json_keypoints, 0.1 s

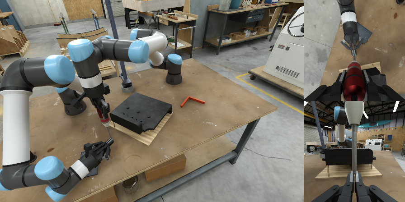R 551 -253 91, -50 87 0, 87 50 0, 2. L 541 -237 287, 0 -1 -100, -93 -37 0, 37. Camera 1076 -218 724, -72 29 -63, 41 91 -5
{"right": {"points": [610.8, -357.2, 90.8, 541.1, -258.9, 90.8, 560.4, -247.7, 90.8]}, "left": {"points": [541.2, -236.2, 407.4, 514.7, -247.6, 287.5, 567.9, -226.3, 287.4]}}

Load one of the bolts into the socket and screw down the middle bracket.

{"right": {"points": [609.2, -361.9, 92.4, 539.4, -263.6, 92.8, 559.1, -252.3, 92.8]}, "left": {"points": [542.0, -235.9, 409.4, 522.7, -252.1, 289.8, 559.9, -223.2, 289.1]}}
